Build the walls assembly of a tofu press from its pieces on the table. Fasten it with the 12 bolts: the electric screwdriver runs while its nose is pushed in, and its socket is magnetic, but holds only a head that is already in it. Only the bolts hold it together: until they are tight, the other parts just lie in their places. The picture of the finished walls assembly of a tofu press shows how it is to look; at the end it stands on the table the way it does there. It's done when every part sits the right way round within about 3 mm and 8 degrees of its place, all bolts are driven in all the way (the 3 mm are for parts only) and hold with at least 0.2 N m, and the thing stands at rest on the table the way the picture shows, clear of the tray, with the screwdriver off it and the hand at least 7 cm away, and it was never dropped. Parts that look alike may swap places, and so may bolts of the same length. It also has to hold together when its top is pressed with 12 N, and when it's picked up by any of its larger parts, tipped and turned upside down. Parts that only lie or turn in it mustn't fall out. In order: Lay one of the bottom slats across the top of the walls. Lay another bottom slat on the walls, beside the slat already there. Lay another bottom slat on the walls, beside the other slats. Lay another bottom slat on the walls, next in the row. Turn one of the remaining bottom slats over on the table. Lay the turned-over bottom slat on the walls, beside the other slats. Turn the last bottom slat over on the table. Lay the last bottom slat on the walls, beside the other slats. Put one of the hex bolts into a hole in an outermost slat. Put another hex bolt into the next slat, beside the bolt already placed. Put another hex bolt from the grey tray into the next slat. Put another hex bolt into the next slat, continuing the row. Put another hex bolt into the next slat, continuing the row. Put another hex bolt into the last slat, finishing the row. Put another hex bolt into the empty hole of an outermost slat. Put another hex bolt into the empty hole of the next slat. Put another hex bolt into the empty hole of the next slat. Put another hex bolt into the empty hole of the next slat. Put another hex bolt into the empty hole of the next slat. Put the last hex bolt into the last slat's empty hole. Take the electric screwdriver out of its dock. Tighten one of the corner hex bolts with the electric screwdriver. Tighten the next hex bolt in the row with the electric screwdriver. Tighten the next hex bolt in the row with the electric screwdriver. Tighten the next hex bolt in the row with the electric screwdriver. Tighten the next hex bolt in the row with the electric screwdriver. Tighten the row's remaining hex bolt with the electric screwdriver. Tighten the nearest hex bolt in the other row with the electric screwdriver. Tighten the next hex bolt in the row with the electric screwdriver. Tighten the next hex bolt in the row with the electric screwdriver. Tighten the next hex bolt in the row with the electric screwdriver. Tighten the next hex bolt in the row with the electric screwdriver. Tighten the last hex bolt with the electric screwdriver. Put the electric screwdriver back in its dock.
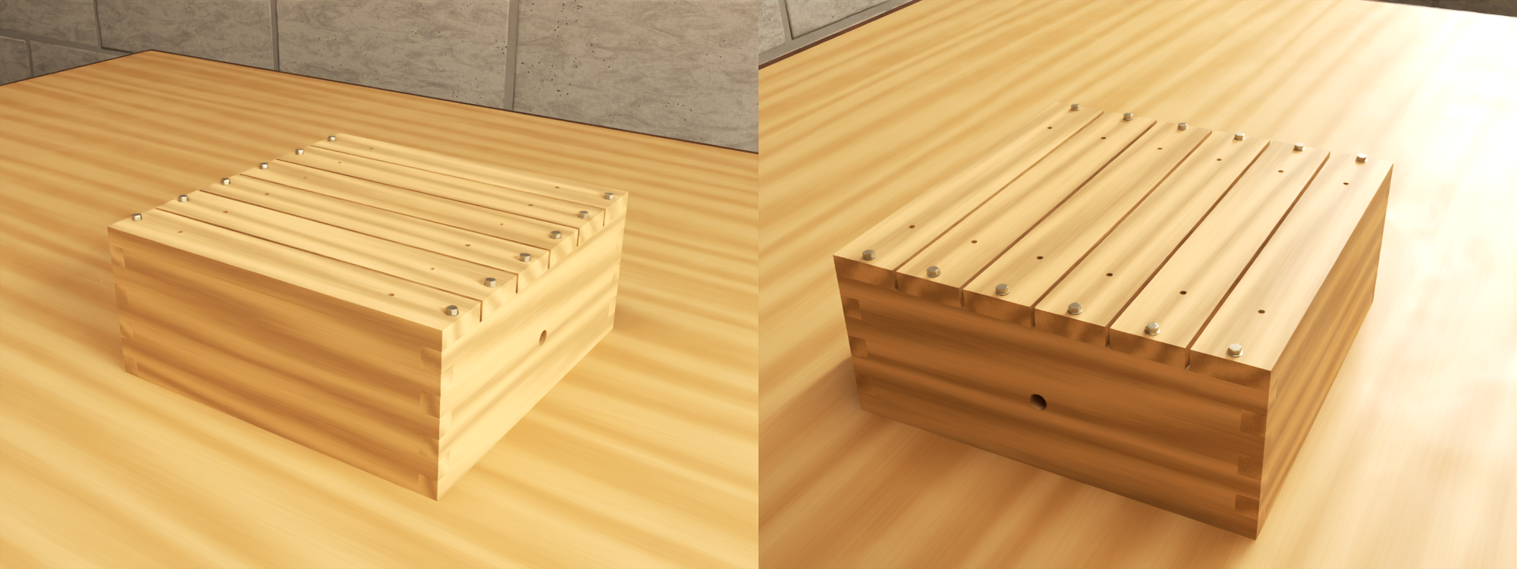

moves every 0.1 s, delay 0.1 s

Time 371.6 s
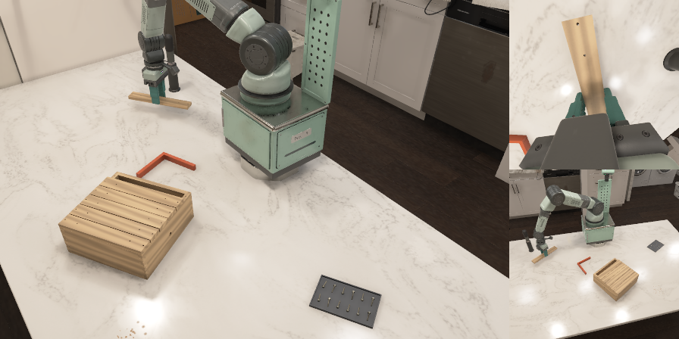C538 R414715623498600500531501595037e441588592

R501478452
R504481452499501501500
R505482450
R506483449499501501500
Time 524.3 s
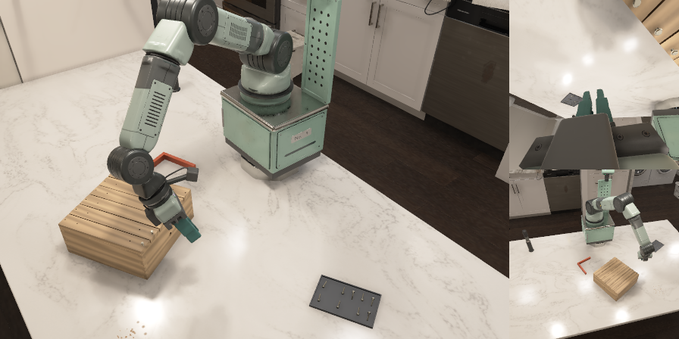C538 R468693429546589501462519591012e466588485

R545499476495484506500
R547502479495484508503
R547507483496484509500
R545512486497484509496
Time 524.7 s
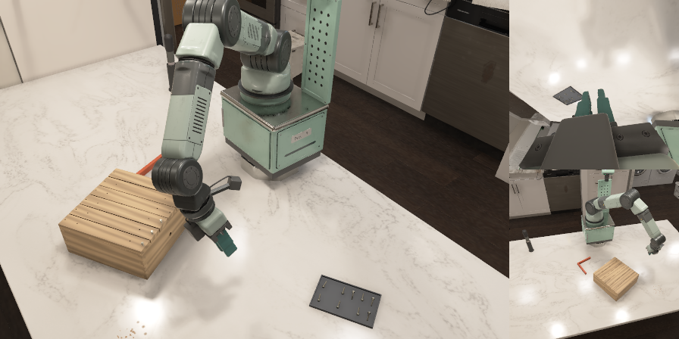C538 R488693419536593504440520577015e479587479

R544517487497484510500
R545521489497484511500
R545524492498485511500
R542526494499486511500
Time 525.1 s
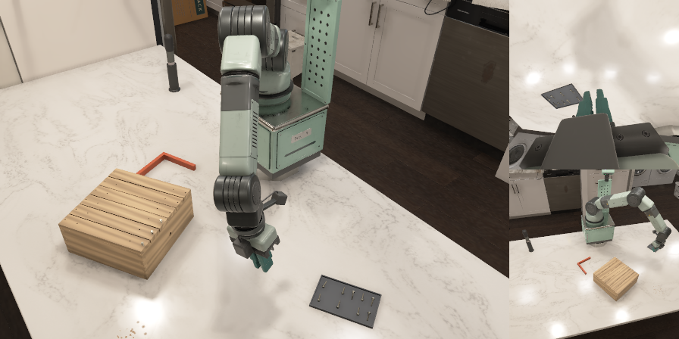C538 R507701414520598508421512560011e496590472

R543528495498487511500
R543529497498487512500
R542530500498486512500
R535528501498488510500
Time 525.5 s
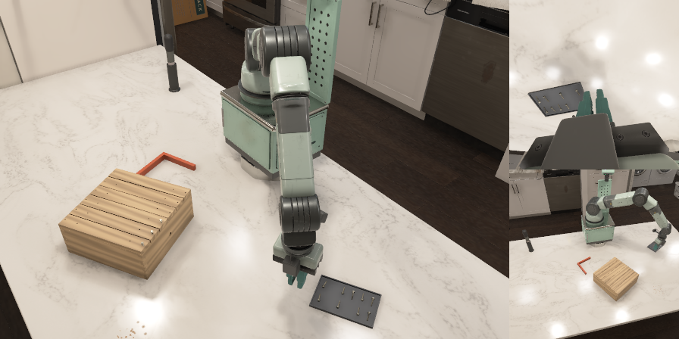C538 R525713412502600508410498543011e515598467

R529525499498490508500
R521520498499493506500
R512516499500496504500
R505511500
